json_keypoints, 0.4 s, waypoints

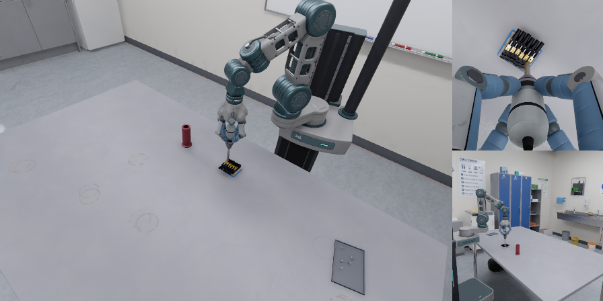R 358 -262 164, 1 0 -100, -44 -90 0, 29, tips 0 -24 155, 24 0 155, 0 24 154, -24 0 155. Base. Camera 1090 -16 785, -70 -24 -67, -39 92 7
{"arm": {"points": [357.5, -262.1, 284.0, 369.1, -239.9, 164.1, 347.3, -284.0, 164.0], "thumb": [0.0, -24.5, 154.9], "index": [23.9, 0.0, 154.9], "middle": [0.0, 23.7, 154.5], "ring": [-23.6, 0.0, 154.7]}, "base": [0.0, 0.0, 0.000]}

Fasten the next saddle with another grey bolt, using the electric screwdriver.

{"arm": {"points": [357.9, -262.5, 285.0, 366.0, -246.7, 165.1, 350.7, -277.7, 165.0], "thumb": [0.0, -4.6, 144.1], "index": [-9.1, 3.0, 133.0], "middle": [0.0, -9.4, 132.5], "ring": [10.4, 3.0, 132.1]}}
